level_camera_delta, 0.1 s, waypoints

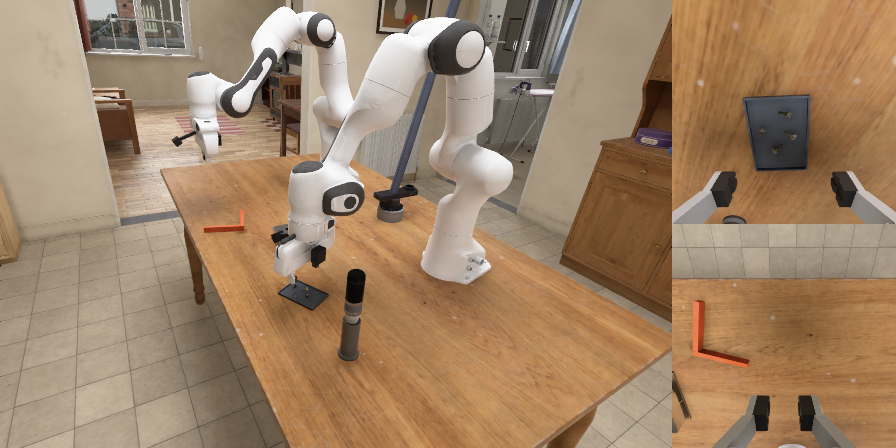R -435 431 1316, 0 100 0, -50 0 87, 24. L -45 555 822, 0 100 0, 58 0 82, 80. Camera 630, 3 45 89, 100 -6 0

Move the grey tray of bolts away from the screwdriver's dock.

R500500500498500499500 L500501493500496500500
